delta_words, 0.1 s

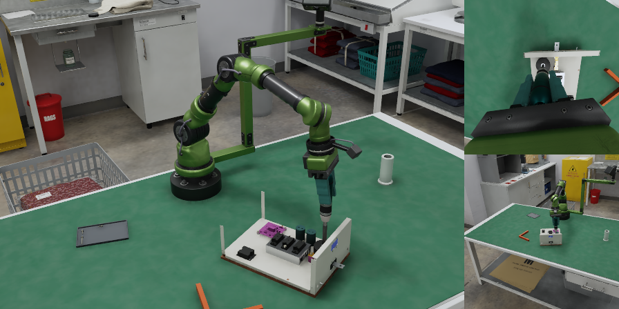R 210 707 1127, 14 99 -7, -45 0 -89, 32. Camera 905, -2 46 89, 100 4 0

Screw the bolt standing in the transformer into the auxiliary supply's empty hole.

R up 1 close 32
